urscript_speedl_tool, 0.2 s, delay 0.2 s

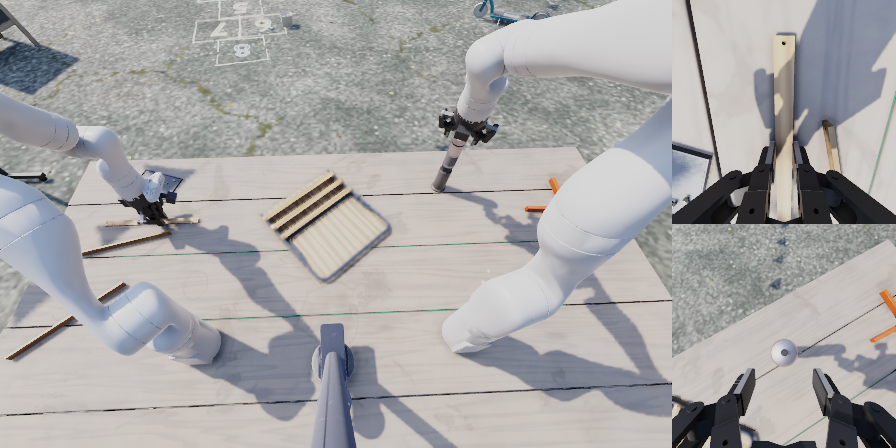R 334 558 618, 20 91 37, 88 0 -47, 63. L -546 783 504, 0 100 0, 4 0 -100, 17. Camera 811, 0 85 52, 100 0 0

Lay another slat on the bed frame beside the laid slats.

speedl(in_tool([0.000, 0.000, 0.000, 0.00, 0.00, 0.00]), a=5) # right
rq_move(68) # right
speedl(in_tool([0.174, 0.011, -0.077, 0.01, 0.01, -0.39]), a=5) # left
rq_move(225) # left
